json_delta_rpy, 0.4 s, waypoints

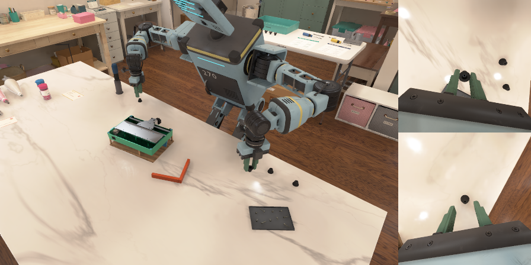R 333 -414 57, 0 0 -100, -86 -51 0, 42. L 471 447 101, 0 0 -100, -86 50 1, 24. Base. Camera 1161 777 827, -60 -52 -60, -65 76 1

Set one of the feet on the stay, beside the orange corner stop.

{"right": {"position": {"x": 0.6, "y": 0.0, "z": 1.4}, "rotation": {"roll": 0.0, "pitch": -0.2, "yaw": 0.0}}, "left": {"position": {"x": 58.6, "y": -130.6, "z": 13.6}, "rotation": {"roll": -0.3, "pitch": -0.2, "yaw": 0.0}, "grip": 0.01}}
